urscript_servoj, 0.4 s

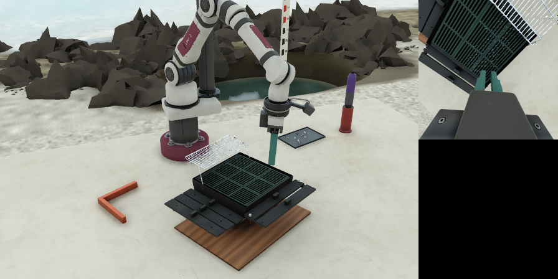R joints -22 31 93 -21 67 122, 395 151 152, -1 -5 -100, -90 44 -1, 11. Camera 1349 -300 773, -85 24 -47, 29 96 -3
servoj([-0.3899, 0.5488, 1.6287, -0.3675, 1.1617, 2.1312])
rq_move(219)

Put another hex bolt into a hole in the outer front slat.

servoj([-0.5874, 0.4732, 1.7967, -0.3656, 1.0556, 1.8406])
rq_move(216)
